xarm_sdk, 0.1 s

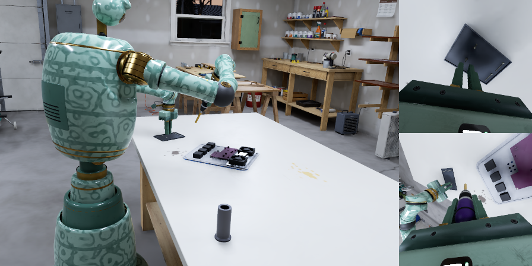R 504 -203 247, 4 50 -87, -6 -86 -50, 32. L 495 50 41, 0 1 -100, 98 20 0, 12. Base. Camera -716 -1223 557, 72 63 -28, 66 -75 4
right.set_servo_cartesian([503.6, -203.0, 246.7, -150.0, -0.2, -4.0])
right.set_gripper_position(244)
left.set_servo_cartesian([495.3, 49.8, 40.6, 179.9, -0.3, 101.6])
left.set_gripper_position(90)
base.move(0.0, 0.0, 0.0)

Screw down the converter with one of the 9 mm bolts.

right.set_servo_cartesian([503.4, -203.1, 247.6, -149.9, -0.2, -4.0])
right.set_gripper_position(1)
left.set_servo_cartesian([495.2, 49.7, 37.6, 180.0, -0.1, 102.4])
base.move(0.1, 0.2, 0.0)
